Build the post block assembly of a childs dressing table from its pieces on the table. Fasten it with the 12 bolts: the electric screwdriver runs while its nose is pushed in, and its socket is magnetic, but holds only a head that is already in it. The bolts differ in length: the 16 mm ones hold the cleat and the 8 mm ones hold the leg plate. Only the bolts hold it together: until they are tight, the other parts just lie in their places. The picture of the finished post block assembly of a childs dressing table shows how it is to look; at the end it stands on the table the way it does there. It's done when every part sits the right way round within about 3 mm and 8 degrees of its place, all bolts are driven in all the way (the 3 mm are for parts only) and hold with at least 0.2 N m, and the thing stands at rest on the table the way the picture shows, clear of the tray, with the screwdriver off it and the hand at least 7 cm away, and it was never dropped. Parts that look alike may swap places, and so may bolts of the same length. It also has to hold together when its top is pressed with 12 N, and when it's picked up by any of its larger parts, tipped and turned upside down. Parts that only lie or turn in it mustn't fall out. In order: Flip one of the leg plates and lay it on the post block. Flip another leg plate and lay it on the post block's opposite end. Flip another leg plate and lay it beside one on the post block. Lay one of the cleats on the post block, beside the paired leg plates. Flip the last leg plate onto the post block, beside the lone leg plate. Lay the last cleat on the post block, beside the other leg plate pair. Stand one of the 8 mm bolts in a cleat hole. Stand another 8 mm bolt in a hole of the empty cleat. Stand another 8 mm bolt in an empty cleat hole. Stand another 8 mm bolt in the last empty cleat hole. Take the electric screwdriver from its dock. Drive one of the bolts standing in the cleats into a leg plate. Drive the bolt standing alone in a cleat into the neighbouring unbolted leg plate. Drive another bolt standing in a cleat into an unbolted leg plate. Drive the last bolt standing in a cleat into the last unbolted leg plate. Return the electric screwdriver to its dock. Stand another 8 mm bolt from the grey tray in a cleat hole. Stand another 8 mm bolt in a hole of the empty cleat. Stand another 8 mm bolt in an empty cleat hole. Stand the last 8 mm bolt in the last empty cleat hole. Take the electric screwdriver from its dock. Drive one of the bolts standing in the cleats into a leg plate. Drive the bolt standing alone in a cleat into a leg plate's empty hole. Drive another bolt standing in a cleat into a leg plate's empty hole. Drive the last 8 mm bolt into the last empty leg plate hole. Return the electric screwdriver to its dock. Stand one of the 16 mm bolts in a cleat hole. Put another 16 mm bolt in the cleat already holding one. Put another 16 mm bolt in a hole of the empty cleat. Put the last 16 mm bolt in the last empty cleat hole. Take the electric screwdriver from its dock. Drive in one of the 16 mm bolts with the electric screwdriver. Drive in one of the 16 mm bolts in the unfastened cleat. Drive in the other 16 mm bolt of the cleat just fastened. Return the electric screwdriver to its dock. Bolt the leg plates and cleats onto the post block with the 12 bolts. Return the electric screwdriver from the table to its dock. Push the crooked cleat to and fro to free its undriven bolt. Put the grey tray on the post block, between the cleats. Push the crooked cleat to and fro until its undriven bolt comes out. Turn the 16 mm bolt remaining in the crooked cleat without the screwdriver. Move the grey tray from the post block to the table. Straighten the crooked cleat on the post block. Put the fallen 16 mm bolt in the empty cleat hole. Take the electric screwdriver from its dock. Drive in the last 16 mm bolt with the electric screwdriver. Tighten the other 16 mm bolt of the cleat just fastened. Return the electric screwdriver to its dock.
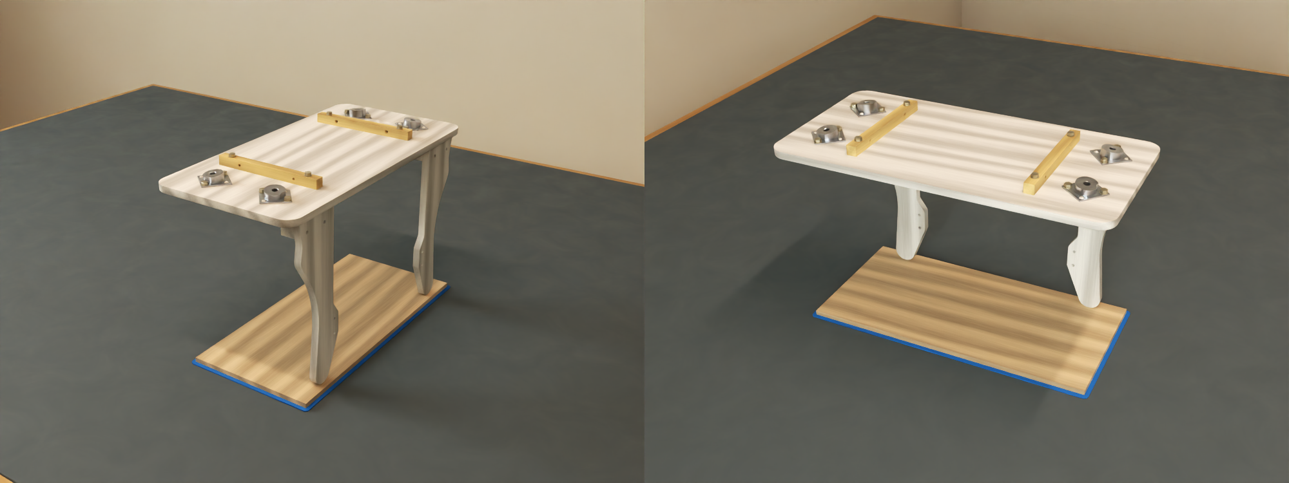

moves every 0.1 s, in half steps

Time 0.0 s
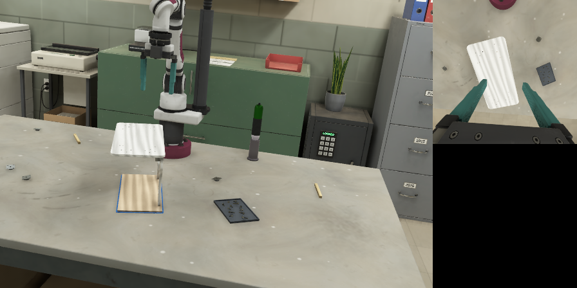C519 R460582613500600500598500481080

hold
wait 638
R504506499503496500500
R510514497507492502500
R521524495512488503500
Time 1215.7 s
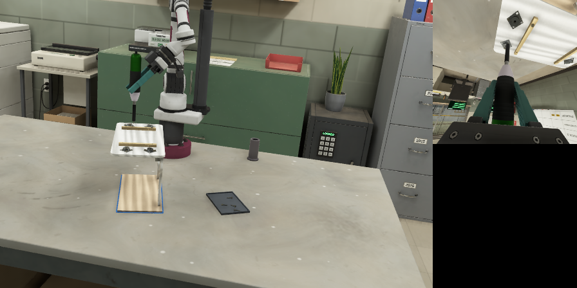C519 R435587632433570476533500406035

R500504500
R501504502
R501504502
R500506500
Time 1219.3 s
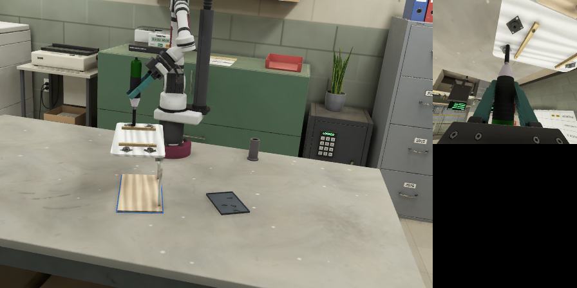C519 R435592632433570476533500406035

hold
hold
R500504500
hold
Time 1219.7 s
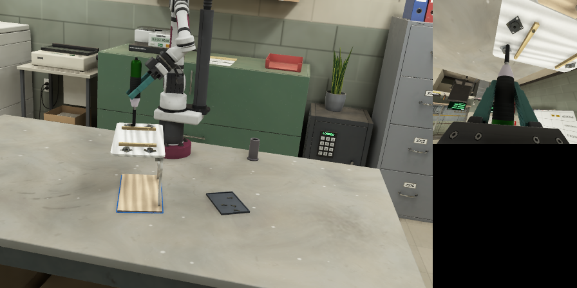C519 R435592632433570476533500406035

R500506500
hold
hold
hold
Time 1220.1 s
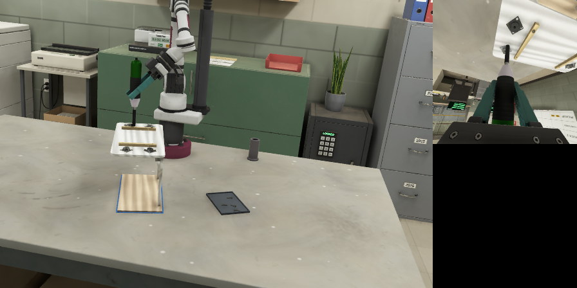C519 R435592632433570476534500406035

hold
hold
hold
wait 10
R500500500
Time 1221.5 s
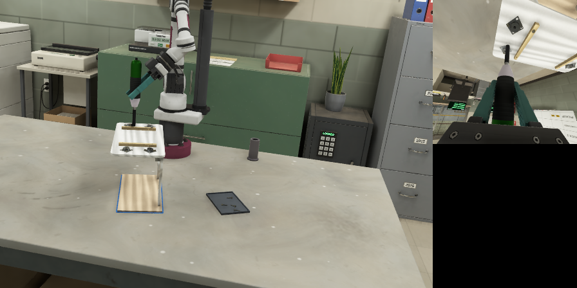C519 R435592632433570476533500406035

R500496500
R500492500
R501486502
R501478502
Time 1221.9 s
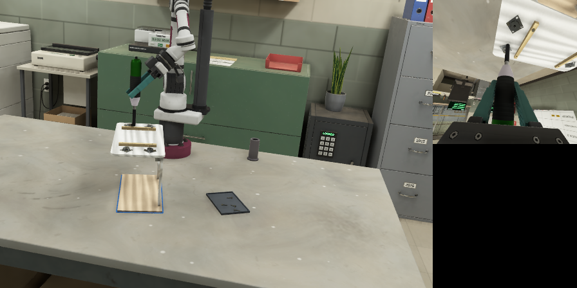C519 R435591632433570476533500406035

R501470502
R500464500
R509466496
R522472489
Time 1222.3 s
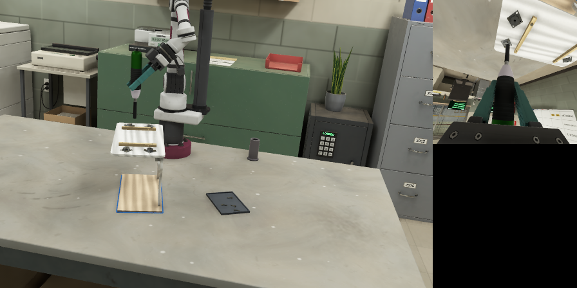C519 R435585632433571476533500406035

R542484479
R562494469
R566504468
R555512474
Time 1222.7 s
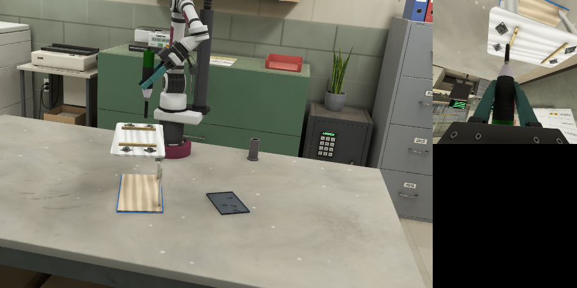C519 R447583627433570477533500406035

R534518485
R515520494
R503516498
R500508500
